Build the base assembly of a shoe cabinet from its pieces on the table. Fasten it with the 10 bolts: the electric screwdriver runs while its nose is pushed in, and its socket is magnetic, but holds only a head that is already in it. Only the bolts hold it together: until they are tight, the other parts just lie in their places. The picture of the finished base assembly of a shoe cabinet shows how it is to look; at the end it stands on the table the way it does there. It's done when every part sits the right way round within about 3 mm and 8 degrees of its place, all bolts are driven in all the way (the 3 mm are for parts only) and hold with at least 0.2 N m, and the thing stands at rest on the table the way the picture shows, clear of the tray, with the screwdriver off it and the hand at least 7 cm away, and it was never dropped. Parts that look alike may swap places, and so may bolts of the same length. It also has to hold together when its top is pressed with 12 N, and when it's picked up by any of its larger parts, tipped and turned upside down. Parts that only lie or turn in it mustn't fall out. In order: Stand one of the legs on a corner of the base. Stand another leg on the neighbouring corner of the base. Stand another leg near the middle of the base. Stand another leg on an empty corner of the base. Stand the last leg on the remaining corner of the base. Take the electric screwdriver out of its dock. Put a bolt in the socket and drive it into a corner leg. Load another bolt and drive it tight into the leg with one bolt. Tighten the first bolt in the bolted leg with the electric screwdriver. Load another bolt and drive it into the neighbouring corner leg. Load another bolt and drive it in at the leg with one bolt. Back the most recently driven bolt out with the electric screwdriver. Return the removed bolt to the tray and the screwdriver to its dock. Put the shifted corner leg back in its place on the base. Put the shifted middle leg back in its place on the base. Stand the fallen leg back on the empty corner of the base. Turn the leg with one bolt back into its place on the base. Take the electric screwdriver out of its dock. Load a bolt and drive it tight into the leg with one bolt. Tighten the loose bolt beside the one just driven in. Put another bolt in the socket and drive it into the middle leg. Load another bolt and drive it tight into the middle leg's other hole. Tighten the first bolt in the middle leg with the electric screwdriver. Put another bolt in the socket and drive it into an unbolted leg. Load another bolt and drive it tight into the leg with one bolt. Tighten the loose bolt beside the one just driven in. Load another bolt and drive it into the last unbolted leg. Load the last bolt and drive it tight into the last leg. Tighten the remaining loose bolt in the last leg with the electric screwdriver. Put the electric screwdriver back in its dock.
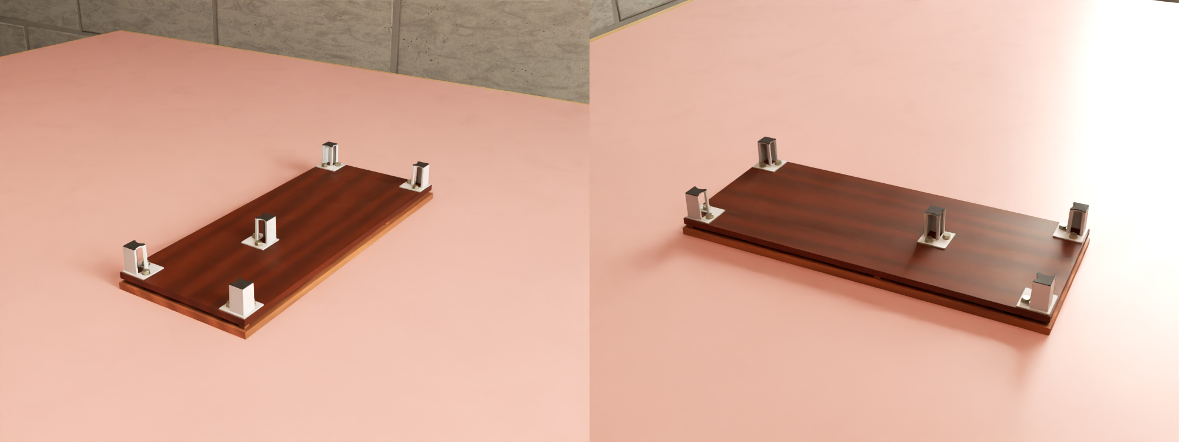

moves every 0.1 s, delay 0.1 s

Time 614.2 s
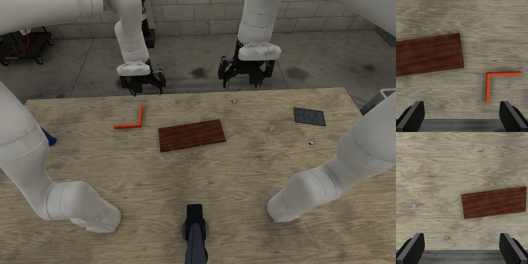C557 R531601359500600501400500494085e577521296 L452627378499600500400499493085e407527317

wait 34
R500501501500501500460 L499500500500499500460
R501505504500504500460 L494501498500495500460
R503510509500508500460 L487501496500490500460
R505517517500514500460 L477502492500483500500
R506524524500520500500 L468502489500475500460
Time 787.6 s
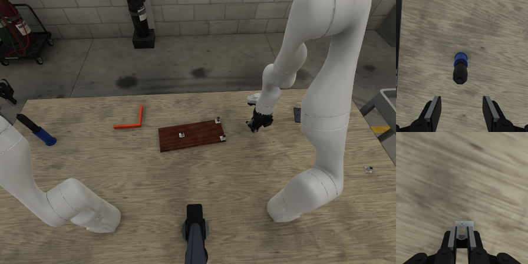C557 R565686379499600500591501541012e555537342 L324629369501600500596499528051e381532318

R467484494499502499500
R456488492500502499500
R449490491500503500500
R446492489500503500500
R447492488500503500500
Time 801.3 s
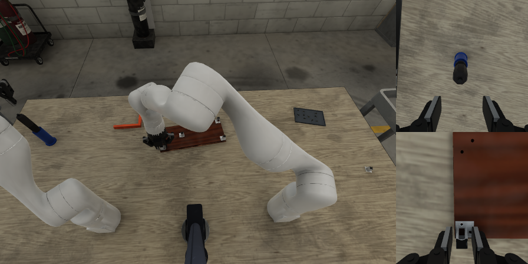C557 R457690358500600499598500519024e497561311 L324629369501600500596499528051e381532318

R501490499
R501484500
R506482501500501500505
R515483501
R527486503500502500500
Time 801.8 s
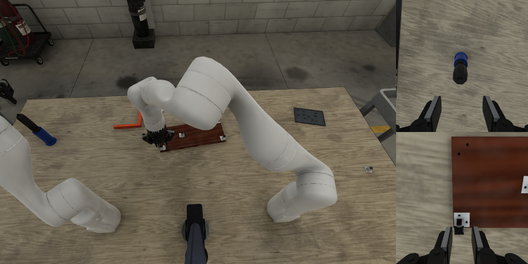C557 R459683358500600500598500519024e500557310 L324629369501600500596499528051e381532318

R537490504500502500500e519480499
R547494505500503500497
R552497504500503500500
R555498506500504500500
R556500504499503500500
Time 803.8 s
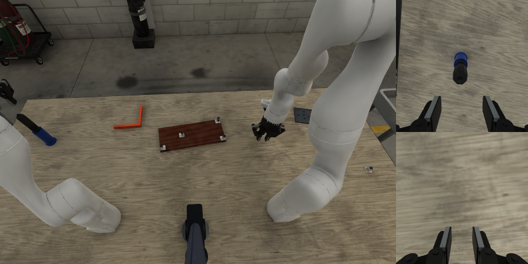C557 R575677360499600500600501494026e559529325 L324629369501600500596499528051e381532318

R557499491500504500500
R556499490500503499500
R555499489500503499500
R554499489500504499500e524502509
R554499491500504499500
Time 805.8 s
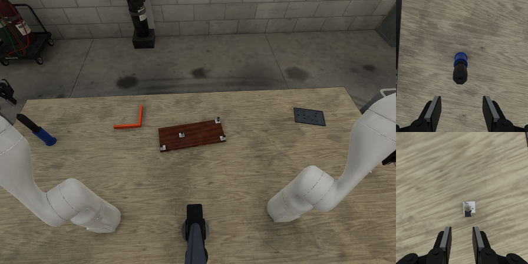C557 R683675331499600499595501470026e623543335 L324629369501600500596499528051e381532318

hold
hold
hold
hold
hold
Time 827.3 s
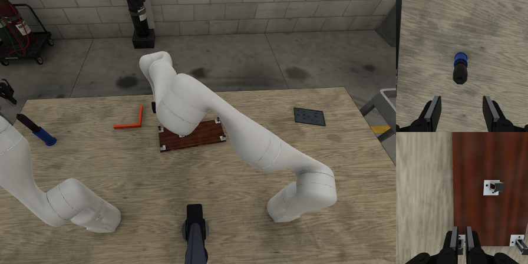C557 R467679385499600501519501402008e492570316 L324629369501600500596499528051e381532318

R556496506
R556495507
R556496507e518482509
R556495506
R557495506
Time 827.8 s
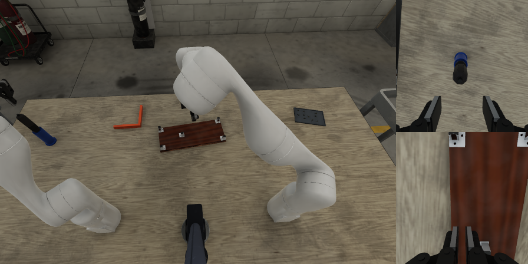C557 R497677388499600500519501402008e502559320 L324629369501600500596499528051e381532318

R556493507
R556495507e521487514
R555495506
R556496506
R556495506
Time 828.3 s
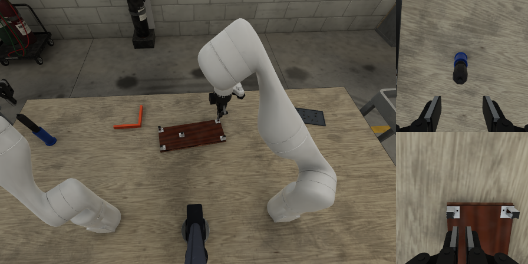C557 R527674392499600500519501402008e514550328 L324629369501600500596499528051e381532318

R558495506e524492518
R557494506
R557496506
R557497507
R557496506
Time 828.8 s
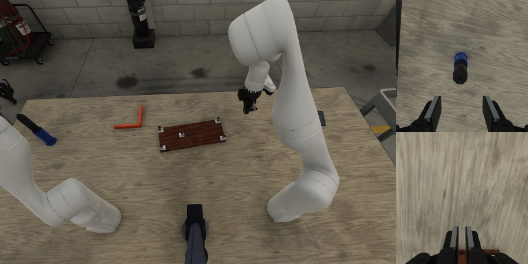C557 R557672395499600501519501402008e529545338 L324629369501600500596499528051e381532318

R556495506e527499520
R555495507
R556496506
R557496507
R556496507e531505522
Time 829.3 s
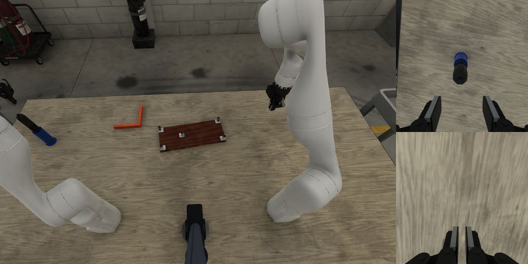C557 R590669398499600500519501402008e548545351 L324629369501600500596499528051e381532318

R556496507
R556496507
R556496508
R554496509e534512520
R550496507
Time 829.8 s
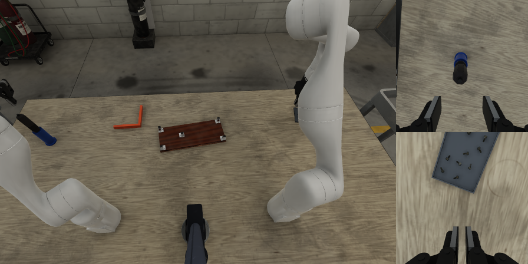C557 R617667402500600500519500402008e563548360 L324629369501600500596499528051e381532318

R543497505
R532498504
R520499504
R510499503
hold
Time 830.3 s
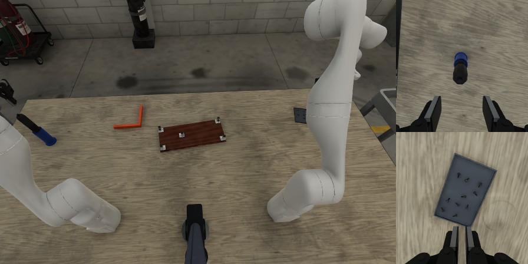C557 R638666404499600500519500402008e577553366 L324629369501600500596499528051e381532318

R500500500
hold
hold
hold
hold
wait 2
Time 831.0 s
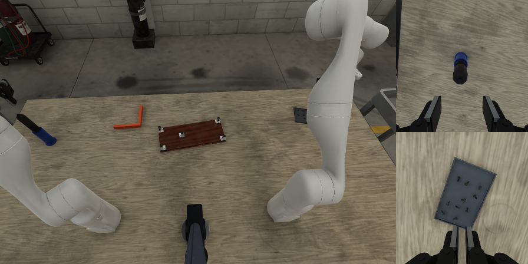C557 R638666404500600501519501402008e577553366 L324629369501600500596499528051e381532318

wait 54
L500501500
L500505501500501500500
L499510501
L499517501500502500500
L498523502500503500500
L498531502500504500500
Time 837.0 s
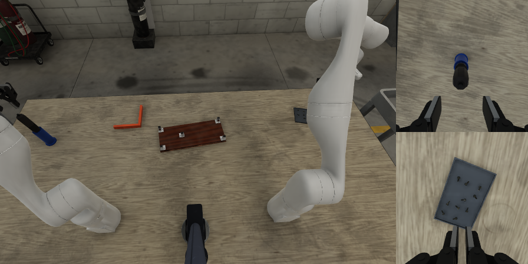C557 R638666404500600501519501402008e577553366 L323634369501600500597499526051e380533319

L498536502500503500500
L499538501500502500500
L500536501
L500531500
L500524500
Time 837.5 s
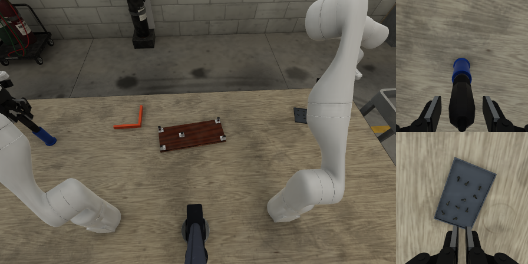C557 R638666404500600500519501402008e577553366 L322653370502600499598498522051e375537324

L500516500
L500510500
L500506500
hold
hold
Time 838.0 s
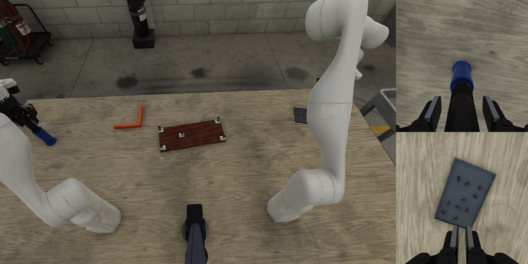C557 R638666404500600501519501402008e577553366 L322660370501600500598499522051e373539326

L500502499500501500460
L500502499500500500460
L500502499500500500460
L501502500500500500460
L500502500500500500472
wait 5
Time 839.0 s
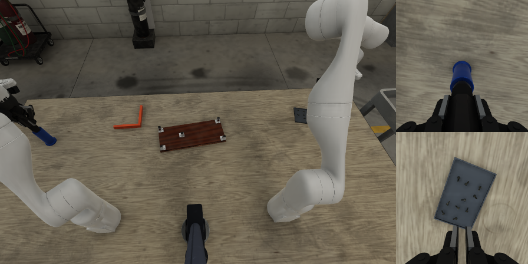C557 R638666404500600501519501402008e577553366 L322660370501600500598499522028e373539326

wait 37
R500500500500498500500
R501501500500495500500
R502503500500491500500
R504505500500486500500
R504506500500481500500
R505507500500477500500e509500500
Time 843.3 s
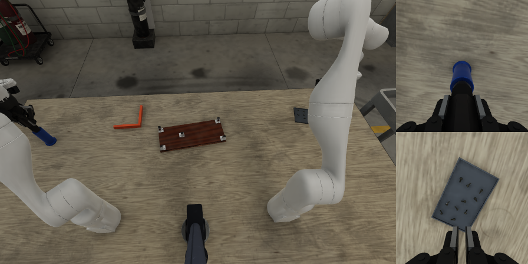C557 R639667404500600500532500405008e579553366 L322660370501600500598499522028e373539326

R505508500500475500500
R507509499500475500500
R507508499500474500500
R507507499500474500500
R505507499501474500500
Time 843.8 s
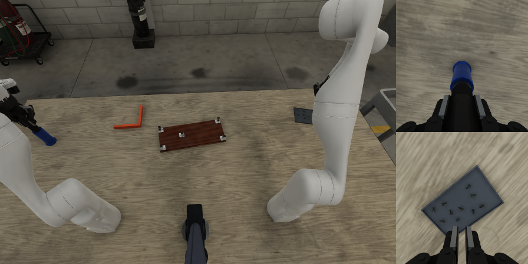C557 R642671404500600500571500429008e585553365 L322660370501600500598499522028e373539326

R506507498501474500500
R505507499500474500500
R506508499500474500500e511502500
R506509499500474500500
R506509498500474500500
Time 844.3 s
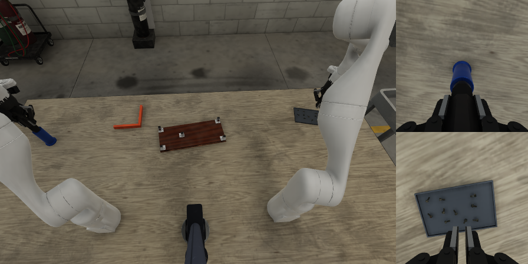C557 R645675404500600500596500471008e592552364 L322660370501600500598499522028e373539326

R505508500500474500500
R507508499500474500500
R506509499500473500500
R506509500500473500500
R505508500500473500500
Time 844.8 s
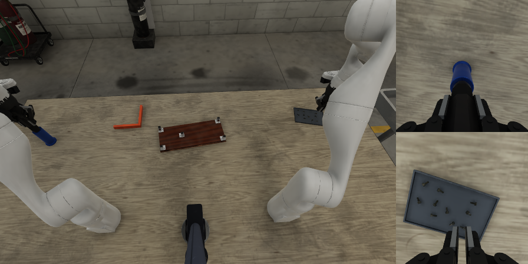C557 R648680404500600499598500520008e600553363 L322660370501600500598499522028e373539326

R506508498500473500500
R506509498500474501500
R506511499500474501500
R506511500501477500500
R505510500501482500500
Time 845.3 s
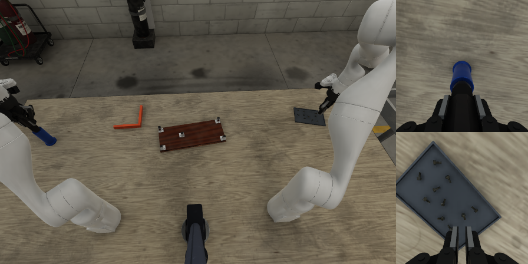C557 R651685403500600499576501565008e608554361 L322660370501600500598499522028e373539326

R503508499500488500500e505504502
R502508500500493500500
R499505501
R500502499500499500500
R500500500
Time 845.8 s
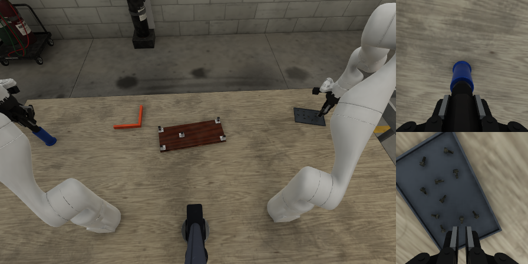C557 R653690403500600499561501579008e612556361 L322660370501600500598499522028e373539326

hold
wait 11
R500501500
R500502500
R499505500
R499507499
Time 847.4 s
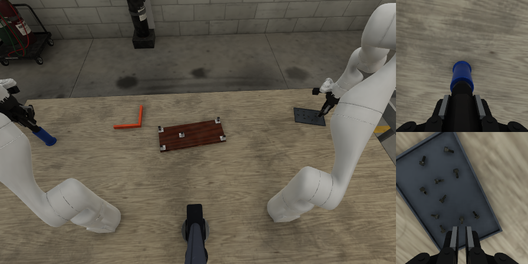C557 R653690403500600500561500579008e612557362 L322660370501600500598499522028e373539326

R500507499
R501505500
R501503500
R500502500
hold
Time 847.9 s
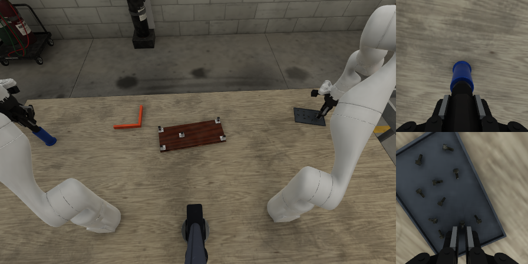C557 R653693403500600500561501579008e613558362 L322660370501600500598499522028e373539326

hold
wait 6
R501501500
R500502500
R500503500
hold
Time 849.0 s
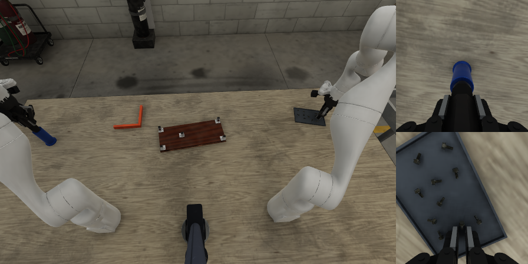C557 R653694403500600500561501579008e613558363 L322660370501600500598499522028e373539326

R500502500
R500503500
R499504500
R500500500 L500500500
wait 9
R500501500500500500495
R500502500
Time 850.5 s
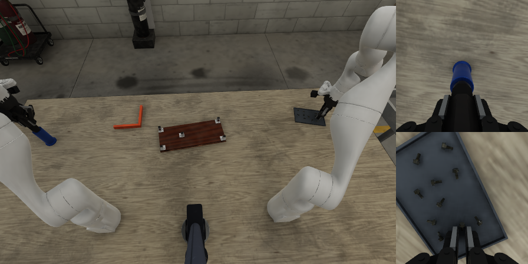C557 R653694403500600500561500579008e613559363 L322660370501600500598499522028e373539326

hold
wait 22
L500499500
R500499500 L500496500
R499494500 L500491500
R498487500 L499483499
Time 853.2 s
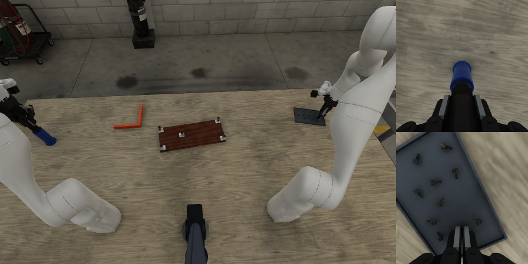C557 R653694403500600500561501579002e613559363 L322659370501600500598499522028e373539326

R493482499500499501500 L499477500
R484483497499497503500 L500472500
R473486497499495505500 L501470500
R461490495498492507500 L501470501
R452493493498490509500 L500470501
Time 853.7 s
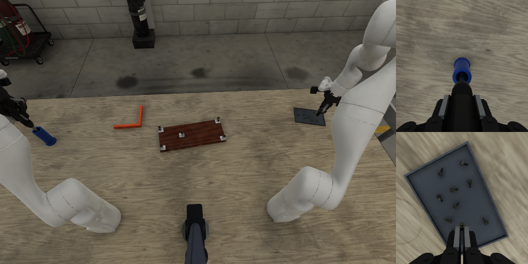C557 R646686402496600499558503582002e610553359 L322648370501600500598499522028e376536322

R445495491499489511500 L501471501
R443495492499489512500e494492494 L503471501
R442496493499489512500 L509476501500501499500
R442496494500489512500 L518481500500502498500
R445496492501489512500 L530487501501504498500
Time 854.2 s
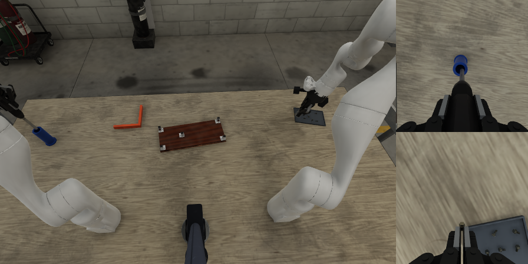C557 R617683398478597494539514591002e607549355 L324633370502600500598498521028e380533318

R445496491501489512500 L540492501501505498500
R444496491501490513500 L547497502500506497500
R443497491501490513500e500501501 L551498503501507496500
R443497491502490513500 L554500504501507496500
R442496491503490513500 L554500503501506496500
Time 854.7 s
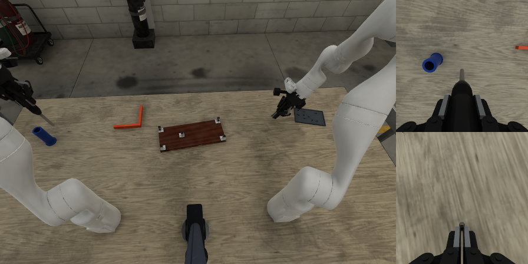C557 R587681394459591490517518597002e607548354 L346629371507600501599493511028e390528312

R445495492503491512500 L556500504501506496500
R446495493503491513500 L556498504502506496500
R444496492504491513500e503508509 L556500503502507496500
R444498491505491513500 L554501503502507496500
R442497490505491513500 L553501503501507496500
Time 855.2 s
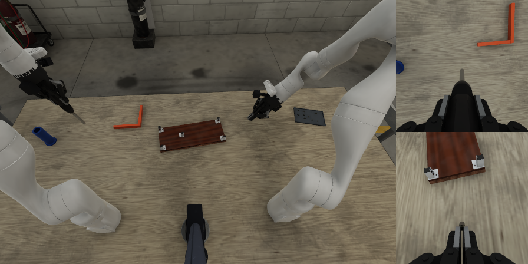C557 R557679390442580486495514599002e607550356 L375629372513599503599487500028e399524304

R445497490504492513500 L554499503502507496500
R448498491505493512500 L555498503502506496500
R454501493504495510500e502516515 L556499502502506496500
R463504494503497507500 L555500502502507496500
R473506495502498505500 L553501501503507496500
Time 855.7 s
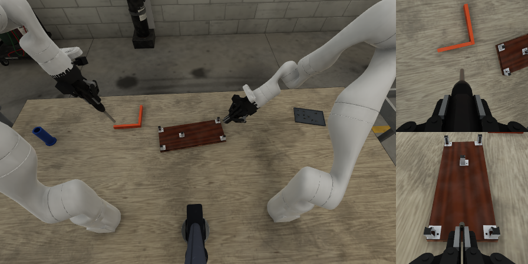C557 R529678385428568483479503598002e609557364 L405630374520598504597480487028e405523299

R485507497 L553499501503506496500
R492505498 L554498501503506496500
L554498502502506496500
L554498502502506496500
L554498503503506496500
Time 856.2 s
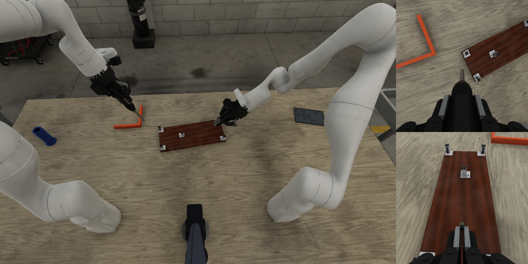C557 R520680383426565482477500597002e608562368 L433630374527596505593475475028e408522297

R500500501 L555499502503507496500
L555499502503507496500
L555499503504506496500
L554498503504506497500
L553499502503506497500
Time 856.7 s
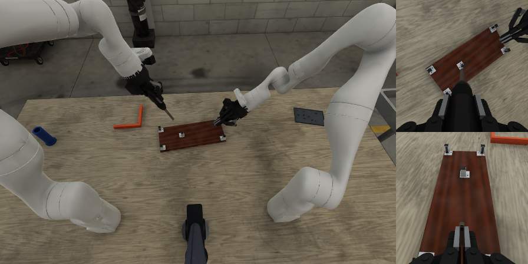C557 R520680383426565482477500597002e608562368 L466630376535594506587470461028e411523304

L553500503503506496500
L551502505504505496500
L546504504504505497500
L537507503503504497500
L526511503
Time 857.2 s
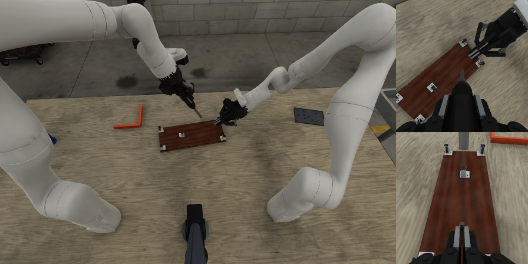C557 R520680383426565482477500597002e608562368 L490631377539592508582469452028e416526313

L516512504501501499500
L508510503
L503507502
L501503500
hold
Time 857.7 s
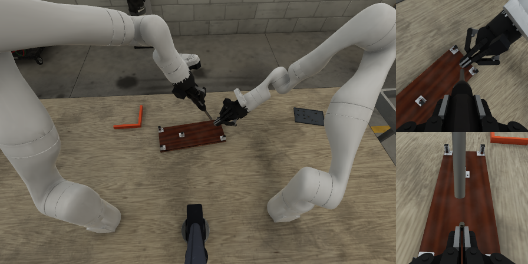C557 R520680383426565482477500597002e609562368 L498637378541591508580468449028e420528319

hold
hold
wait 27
L501501501
L502503501
L502506501
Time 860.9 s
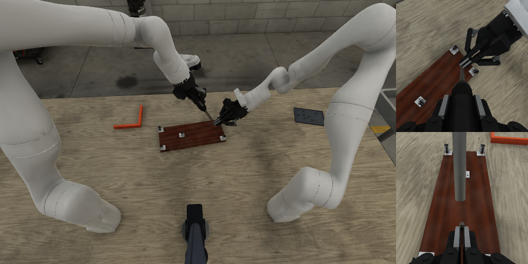C557 R520680383426565482477500597002e609562368 L499637378541591508580468450028e420528319

L502507501
L503509501
L504510502
L504510502
L503508502
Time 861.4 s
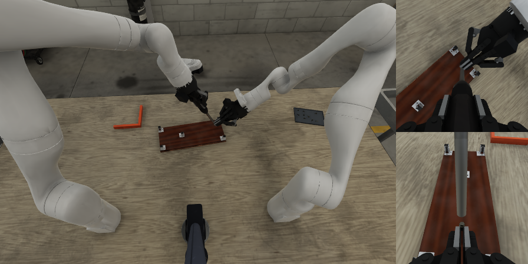C557 R520680383426565482477500597002e609562368 L501643379541591508580468450028e422530323

L502504501
L501502501
L501502500
L501502500
L500501500
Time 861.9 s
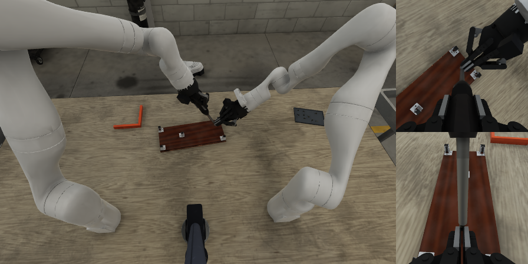C557 R520680383426565482477500597002e609562368 L502645380541591508580468450028e423530325

L500500501501502500500
L500500500505511501500
L500500500509520502500
L499500500511524502500
L499499501511524502500
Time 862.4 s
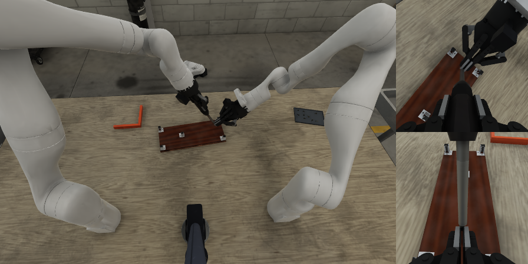C557 R520680383426565483477500597002e609562368 L502645380541591508569475432028e422531326

L500499500511524502500
L501499500510523502500
L501499500508519502500
L501499500504511501500
L500500500498495499500
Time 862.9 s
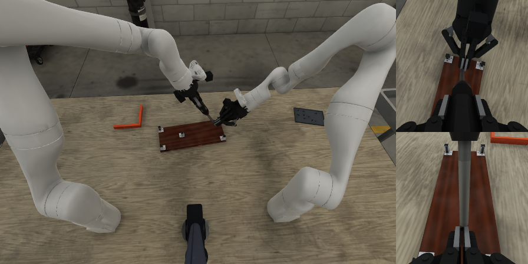C557 R520680383426565482477500597002e608562368 L502645380541591508537492408028e418532328

L500501500492482498500
L500500499489476498500
L500500500489475497500
R500499500 L500500501489476497500
L500500501489476498500
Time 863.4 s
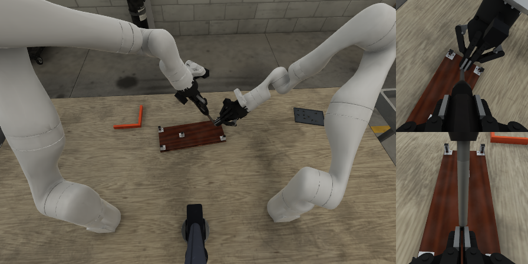C557 R520680383426565483477500597002e609562368 L502645380541591508566476428028e421531327

L500500500490476498500
L500501500490475498500
L500501500489475497500
L500500500489476497500
L500500500490476498500
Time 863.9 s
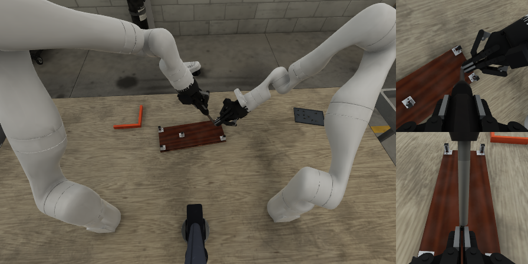C557 R520680383426565483477500597002e609562368 L501646380542591508588462471028e424530324

L501500500491478498500
L500501500494487499500
L500501500498496499500
hold
hold
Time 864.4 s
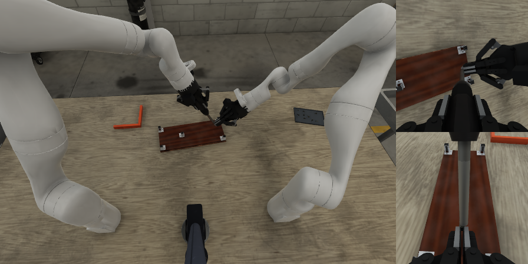C557 R520680383426565483477500597002e608562368 L501646380542590509591458498028e426530323

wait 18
L500499499
L499497498
hold
L500499500
L501500501502505501500
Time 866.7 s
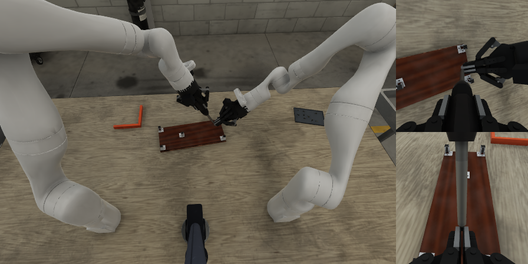C557 R520680383426565482477500597002e608562368 L501645379542590509591458497028e426530322

L501500501505511501500
L500500500509521502500e488502509
L500500500513529503500e478505517
L500499500514532503500e474507521
L500499500514532503500e479507518
